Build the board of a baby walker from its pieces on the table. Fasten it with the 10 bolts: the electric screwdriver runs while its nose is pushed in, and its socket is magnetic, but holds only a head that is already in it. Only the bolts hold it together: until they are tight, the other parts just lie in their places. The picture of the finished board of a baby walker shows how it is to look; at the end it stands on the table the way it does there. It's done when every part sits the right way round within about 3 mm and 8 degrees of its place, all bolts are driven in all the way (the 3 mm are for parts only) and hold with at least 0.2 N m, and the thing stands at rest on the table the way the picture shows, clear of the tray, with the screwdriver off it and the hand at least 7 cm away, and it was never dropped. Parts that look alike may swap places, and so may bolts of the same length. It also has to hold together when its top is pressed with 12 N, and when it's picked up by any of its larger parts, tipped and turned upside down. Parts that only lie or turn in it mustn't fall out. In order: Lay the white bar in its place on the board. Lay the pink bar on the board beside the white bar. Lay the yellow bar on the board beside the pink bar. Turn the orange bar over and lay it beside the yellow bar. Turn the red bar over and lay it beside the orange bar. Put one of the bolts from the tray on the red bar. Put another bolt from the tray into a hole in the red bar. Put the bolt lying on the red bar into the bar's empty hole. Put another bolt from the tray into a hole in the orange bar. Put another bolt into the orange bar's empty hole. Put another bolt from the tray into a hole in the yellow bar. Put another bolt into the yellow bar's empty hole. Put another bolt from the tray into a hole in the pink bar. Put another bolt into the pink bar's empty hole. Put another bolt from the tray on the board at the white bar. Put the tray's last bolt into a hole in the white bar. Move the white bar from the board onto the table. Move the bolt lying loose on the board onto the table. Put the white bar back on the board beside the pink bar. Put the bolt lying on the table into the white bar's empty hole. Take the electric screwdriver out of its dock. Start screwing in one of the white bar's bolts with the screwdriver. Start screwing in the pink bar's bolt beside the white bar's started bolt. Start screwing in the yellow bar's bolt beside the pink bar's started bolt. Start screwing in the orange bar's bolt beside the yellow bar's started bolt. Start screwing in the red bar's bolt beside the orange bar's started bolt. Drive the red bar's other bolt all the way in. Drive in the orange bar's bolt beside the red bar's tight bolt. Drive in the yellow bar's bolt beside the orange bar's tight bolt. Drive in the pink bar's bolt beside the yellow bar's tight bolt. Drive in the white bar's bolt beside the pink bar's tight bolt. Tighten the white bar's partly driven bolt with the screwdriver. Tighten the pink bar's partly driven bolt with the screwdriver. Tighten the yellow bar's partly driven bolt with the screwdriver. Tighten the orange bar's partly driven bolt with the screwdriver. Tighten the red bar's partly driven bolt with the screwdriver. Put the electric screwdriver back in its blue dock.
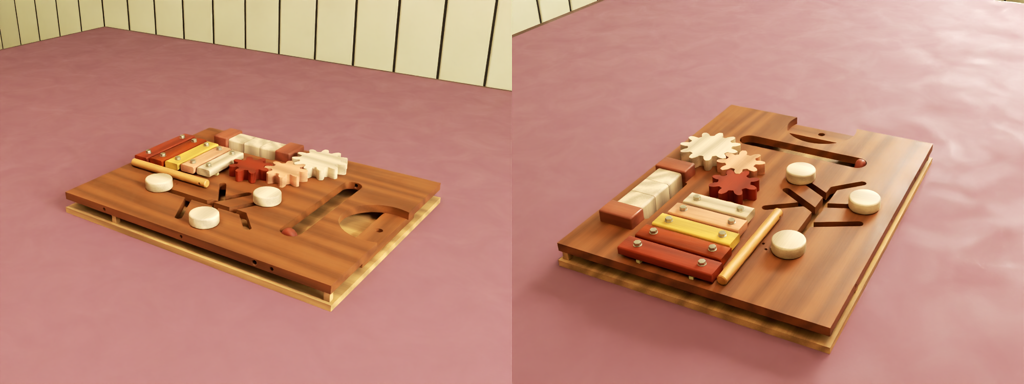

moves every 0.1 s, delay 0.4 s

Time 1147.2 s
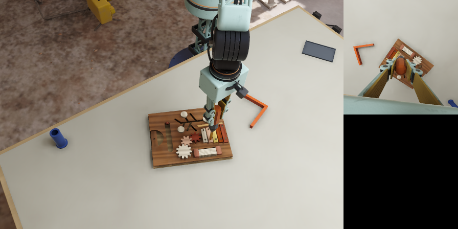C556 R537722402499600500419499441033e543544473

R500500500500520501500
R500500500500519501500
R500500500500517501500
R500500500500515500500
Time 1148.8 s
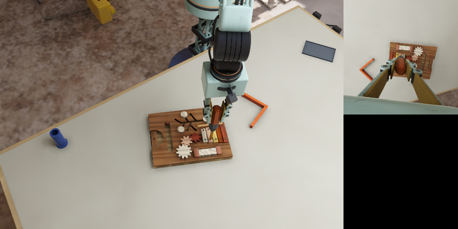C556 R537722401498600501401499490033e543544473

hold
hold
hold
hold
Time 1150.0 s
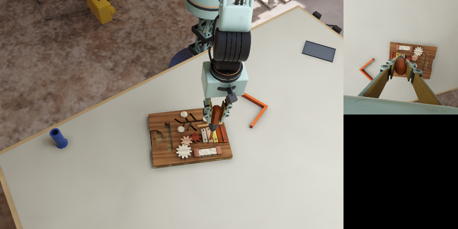C556 R537722401498600501401499490033e543544473

hold
hold
hold
hold
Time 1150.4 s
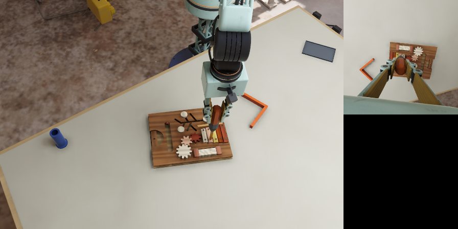C556 R537722401498600501401499490033e543544473

hold
hold
hold
hold
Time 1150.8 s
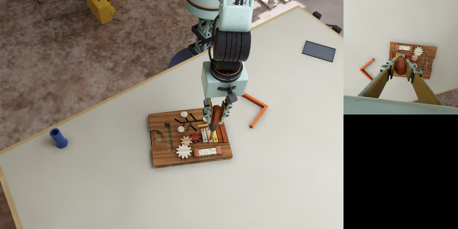C556 R537722401498600501401499490033e543544473

hold
hold
hold
hold
hold
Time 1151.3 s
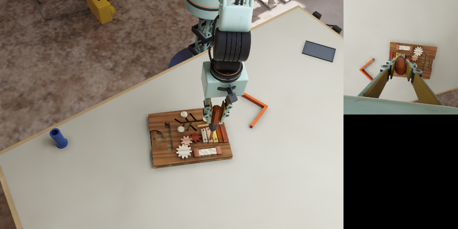C556 R537722401498600501401499490033e543544473

hold
hold
hold
hold
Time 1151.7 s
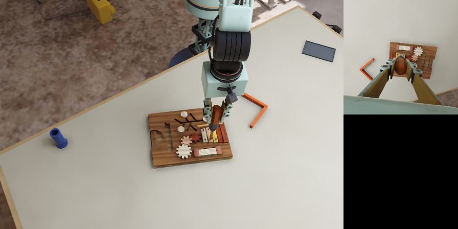C556 R537722401498600501401499490033e543544473

hold
hold
hold
hold
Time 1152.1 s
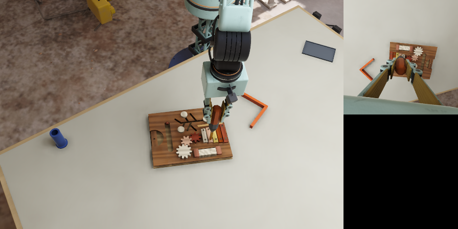C556 R537722401498600501401499490033e543544473

hold
hold
hold
hold
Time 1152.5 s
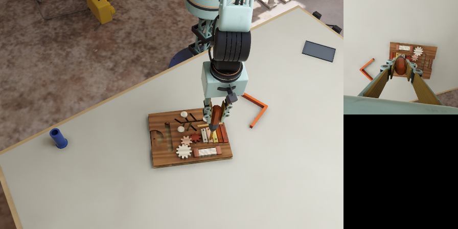C556 R537722401498600501401499490033e543544473

hold
hold
hold
hold
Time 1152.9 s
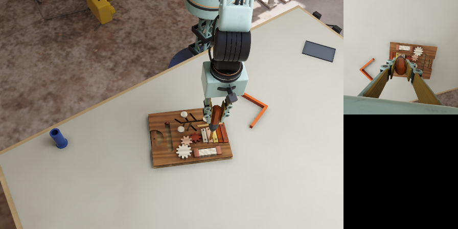C556 R537722401498600501401499490033e543544473

hold
hold
hold
hold
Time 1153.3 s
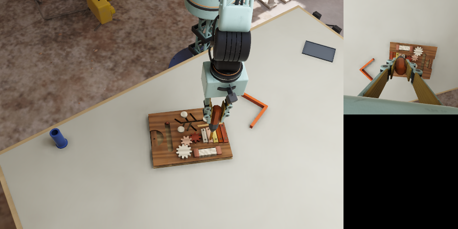C556 R537722401498600501401499490033e543544472

hold
hold
hold
hold
